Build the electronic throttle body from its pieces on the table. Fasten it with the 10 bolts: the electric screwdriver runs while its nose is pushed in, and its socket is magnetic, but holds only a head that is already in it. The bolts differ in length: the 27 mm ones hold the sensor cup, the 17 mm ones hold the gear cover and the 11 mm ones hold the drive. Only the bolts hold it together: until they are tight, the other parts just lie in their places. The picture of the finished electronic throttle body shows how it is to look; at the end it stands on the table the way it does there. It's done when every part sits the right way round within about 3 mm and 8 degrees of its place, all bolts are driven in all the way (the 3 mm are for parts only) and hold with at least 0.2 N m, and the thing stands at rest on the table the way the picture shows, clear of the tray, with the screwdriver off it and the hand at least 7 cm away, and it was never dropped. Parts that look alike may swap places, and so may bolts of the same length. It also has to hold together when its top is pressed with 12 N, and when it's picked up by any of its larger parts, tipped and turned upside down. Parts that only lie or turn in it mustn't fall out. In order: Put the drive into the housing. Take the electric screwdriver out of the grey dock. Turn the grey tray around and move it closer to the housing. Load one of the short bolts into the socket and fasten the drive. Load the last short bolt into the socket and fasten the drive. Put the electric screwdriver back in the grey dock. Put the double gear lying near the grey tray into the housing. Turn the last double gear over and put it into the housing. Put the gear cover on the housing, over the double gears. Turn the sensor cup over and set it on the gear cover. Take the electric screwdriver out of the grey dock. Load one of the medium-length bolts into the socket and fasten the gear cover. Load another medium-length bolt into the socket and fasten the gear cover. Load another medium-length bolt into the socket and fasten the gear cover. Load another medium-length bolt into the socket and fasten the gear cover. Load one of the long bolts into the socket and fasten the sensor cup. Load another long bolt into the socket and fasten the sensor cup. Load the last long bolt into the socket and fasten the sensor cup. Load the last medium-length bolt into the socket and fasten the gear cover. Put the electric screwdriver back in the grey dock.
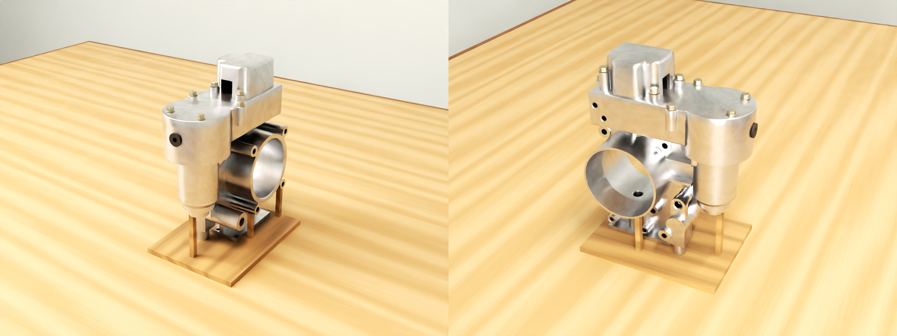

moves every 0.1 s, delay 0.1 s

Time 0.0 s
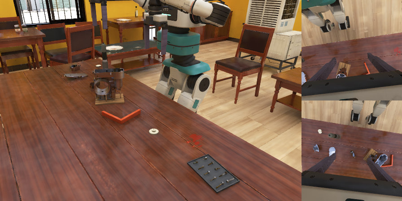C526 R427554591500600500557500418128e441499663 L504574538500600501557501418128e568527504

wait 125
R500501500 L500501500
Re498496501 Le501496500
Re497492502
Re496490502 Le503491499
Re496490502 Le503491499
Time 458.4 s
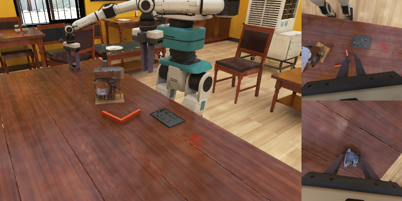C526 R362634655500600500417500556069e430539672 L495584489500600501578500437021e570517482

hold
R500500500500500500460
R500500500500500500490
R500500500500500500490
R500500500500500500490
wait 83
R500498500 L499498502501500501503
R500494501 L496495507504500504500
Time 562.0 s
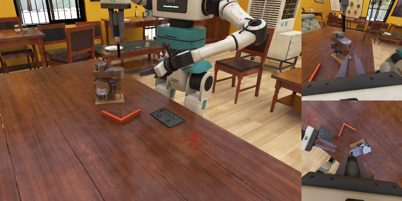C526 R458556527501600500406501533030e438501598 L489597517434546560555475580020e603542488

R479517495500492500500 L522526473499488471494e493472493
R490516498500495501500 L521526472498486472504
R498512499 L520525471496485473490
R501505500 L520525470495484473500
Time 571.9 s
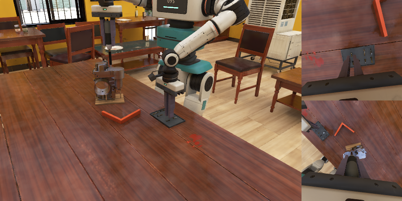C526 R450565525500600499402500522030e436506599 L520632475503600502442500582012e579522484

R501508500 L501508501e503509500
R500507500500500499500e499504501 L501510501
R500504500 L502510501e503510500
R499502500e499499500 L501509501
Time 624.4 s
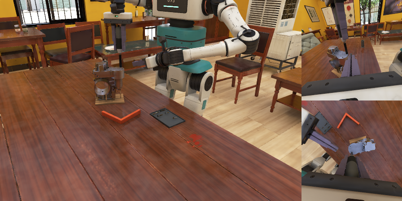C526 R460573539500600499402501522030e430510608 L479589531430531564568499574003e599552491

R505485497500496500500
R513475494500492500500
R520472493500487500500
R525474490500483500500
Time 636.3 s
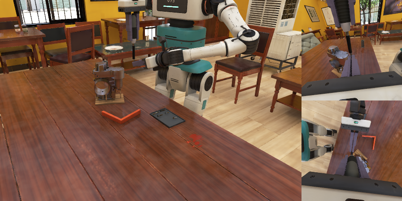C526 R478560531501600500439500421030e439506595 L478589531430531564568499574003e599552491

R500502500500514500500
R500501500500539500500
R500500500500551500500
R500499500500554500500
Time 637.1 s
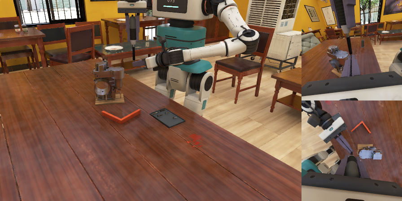C526 R478561531501600499400501507030e439503595 L478589531430531564568499574003e599552491

R501500500500538501500
R500501500500515500500
R500501500500503500500
hold
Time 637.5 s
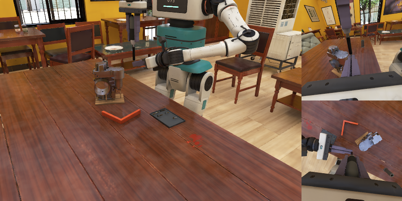C526 R478561531500600499419500558030e440501596 L479589531430531564568499574003e599552491

hold
hold
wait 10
R500499500
R500497500
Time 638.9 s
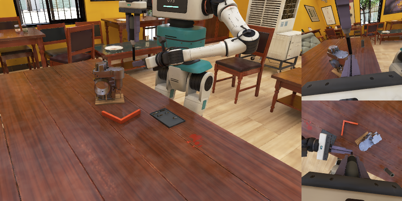C526 R478561531500600499419500559030e440501596 L478589531430531564568499574003e599552491

R500496500
R501497501 L501500500
hold
R500500500
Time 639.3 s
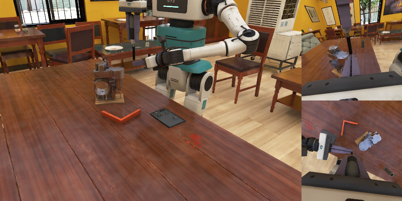C526 R478560531500600499419500558030e440501596 L478588531430531564568499574003e599552491

R499501499500489500500
R500501500500467500500
R501500500500451500500
R500500500499447500500
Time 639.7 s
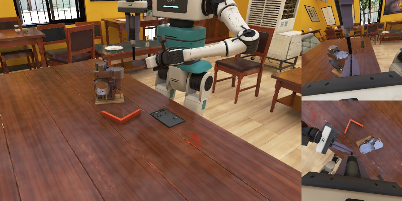C526 R478561531500600499404500528030e440502596 L479589531430531564568499574003e599552491

R500500500500446500500
R500500501500446500500
R500500500500446500500
R500500500500445500500
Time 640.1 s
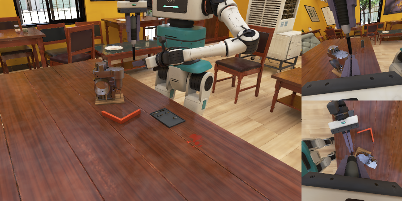C526 R478561531501600499414500449030e439505595 L479589531430531564568499574003e599552491

R500500500501456500500
R500500500500478500500
R500500500500494500500
hold
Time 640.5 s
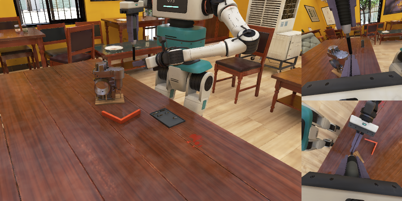C526 R478561532501600500451500413030e439507594 L479589531430531564568499574003e599552491

hold
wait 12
R500498500
R500496500
hold
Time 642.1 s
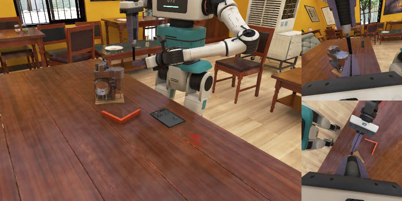C526 R478560532501600500450501413030e439507594 L478588531430531564568499574003e599552491

R500499500
R500501500
R501502500500503500500
R501501500500521500500
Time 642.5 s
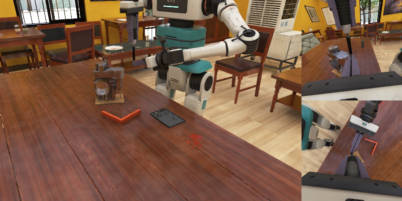C526 R478560531501600500450501413030e439507594 L479589531430531564568499574003e599552491

R500500500500542500500
R500500499500552500500
R500500499500554500500
R500500500500554500500e500491503
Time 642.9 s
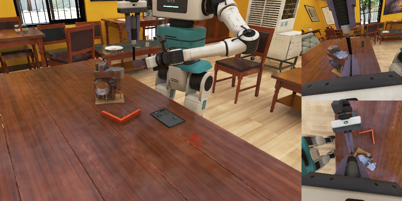C526 R478561531501600500408501460030e439506595 L479589531430531564568499574003e599552491

R499500500499555500500
R500500501499555501500
R500500501500552501500
R500500500500533501500
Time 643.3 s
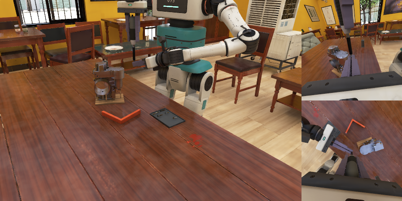C526 R478561531501600499409501541030e439503596 L478589531430531564568499574003e599552490

R500501499500512500500
hold
hold
R500500500
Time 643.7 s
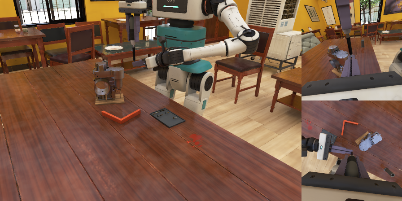C526 R478561531500600499419501558030e440502596 L479589531430531564567499574003e599552491

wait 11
R500499500
R500497500
R500496500
R500497501
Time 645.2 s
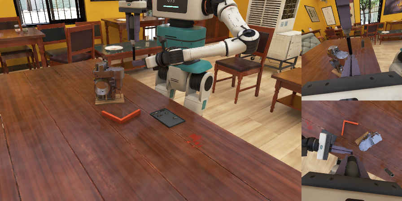C526 R478560531500600499419501558030e440501596 L478588531430531564568499574003e599552491

R500499501
R501501500
R501502500500486500500
R500501500500463501500
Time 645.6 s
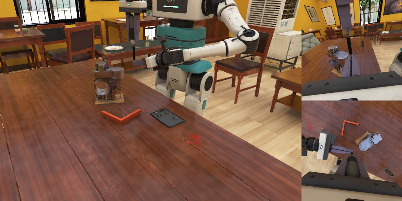C526 R478561531500600499417501556030e440501596 L479589531430531565568499574003e599552491

R500500500500449500500
R500500500500446500500
R500500499500446500500
R499500500500446500500
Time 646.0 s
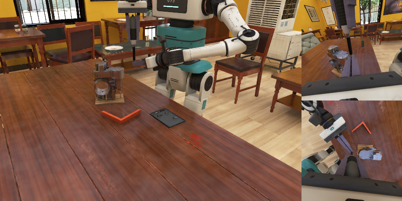C526 R479561531501600499401501483030e439504595 L479589531430531565568499574003e599552491

R499500500500445500500
R499499500500445500500
R500499500500460501500 L501501500500500500500
R500499500500483501500
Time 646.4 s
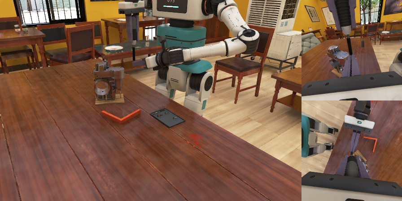C526 R478561532501600500444501417030e439507594 L478589531430531564567499574000e599552491

L500500500
R500499500
hold
hold
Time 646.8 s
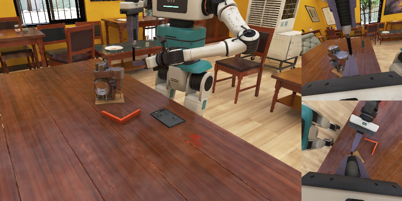C526 R478561531501600501450501413030e439507594 L479589531430531564567499574000e599552491

R501499500499500500500
hold
R500500500
hold
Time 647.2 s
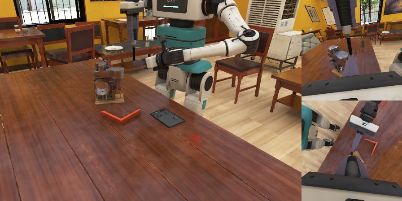C526 R478561531501600500450500413030e439507594 L479589531430531564567499574000e599552491

hold
hold
hold
hold
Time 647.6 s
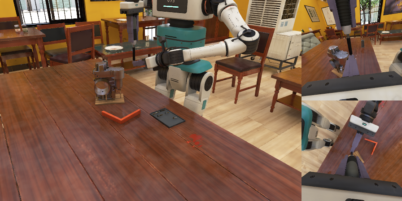C526 R478561531501600500450501413030e439507594 L478589531430531564568499574000e599552491

hold
hold
hold
R500497500
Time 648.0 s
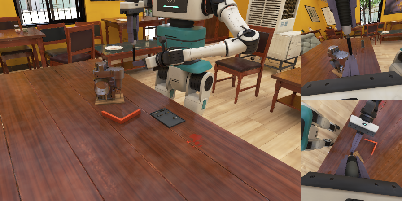C526 R478561531501600500450500413030e439508594 L478589531430531564567499574000e599552491

R500495501
hold
R500499500
R500500500
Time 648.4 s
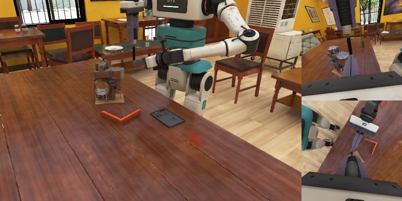C526 R478560532501600500450500413030e439507594 L478588531430531564568499574001e599552491

R500501500500507500500
R500500500500527500500
R500499501500546500500
R500499501500553500500e500491503
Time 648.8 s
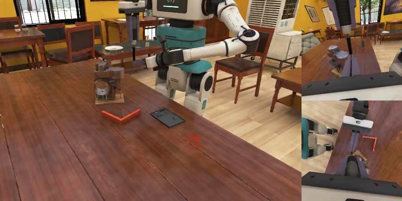C526 R478561532501600500428501431030e439507595 L479589531430531564567499574003e599552491

R500499501500554500500
R501499500500555500500
R501499500500555500500
R501500500500554500500
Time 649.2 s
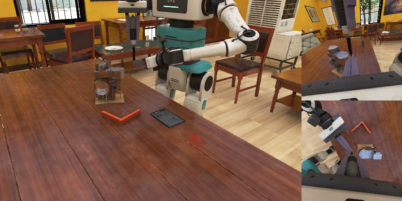C526 R478561531500600499400500507030e439504596 L479589531430531564567499574000e599552491

R501500500500547500500
R501500500500527500500
hold
hold
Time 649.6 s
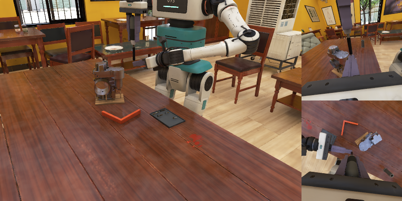C526 R479561531499600499419500558030e440501596 L479589531430531564567499574000e599552491

hold
R500499500500500499500
hold
hold
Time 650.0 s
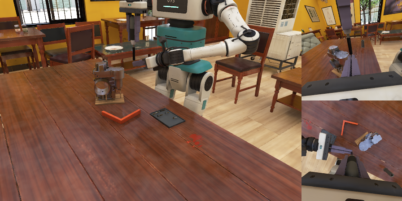C526 R478561531499600499419500558030e440501596 L479589531430531564567499574003e599552491

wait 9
R501498500
R501496500
R501495500
R501497499
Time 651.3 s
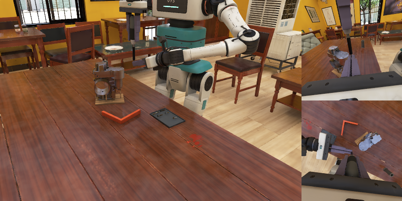C526 R478560531499600499419500558030e440501596 L479588531430531564568499574003e599552491

R500499499
R500500500500499499500
R500501500500483499500
R501500500500461499500
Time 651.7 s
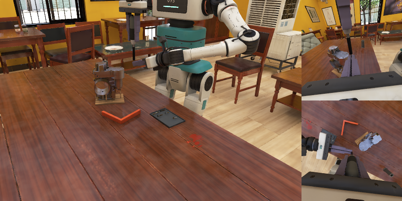C526 R478561531500600499416500555030e440501596 L479588531430531564567499574002e599552491

R501500500499449500500
R501499500500446499500
R500500500500446499500
R500500499500446500500
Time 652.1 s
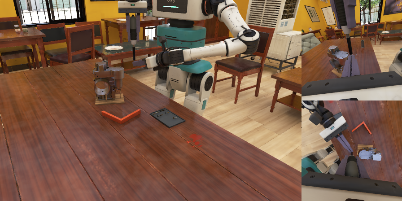C526 R479561531500600500402500481030e439504595 L479589531430531564567499574002e599552491

R500499499500445499500
R500500500500446499500
R500500500500462499500
R500500500500484500500
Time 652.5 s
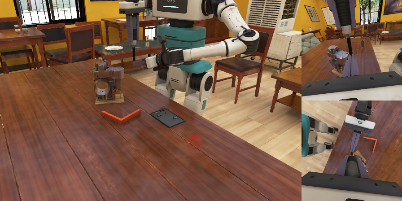C526 R478561531501600500445501416030e439507594 L479589531430531564568499574000e599552491

hold
hold
hold
hold
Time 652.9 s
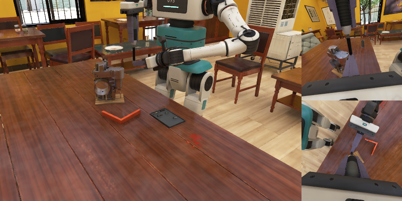C526 R478561531501600500451501413030e439508594 L479589531430531564567499574000e599552491

hold
hold
hold
hold
hold
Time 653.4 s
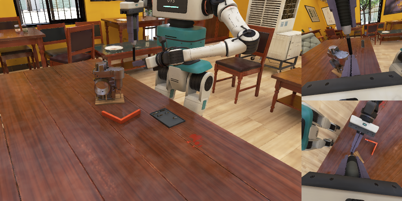C526 R478561531501600500451501413030e439508594 L479589531430531564567499574002e599552491

hold
hold
hold
hold
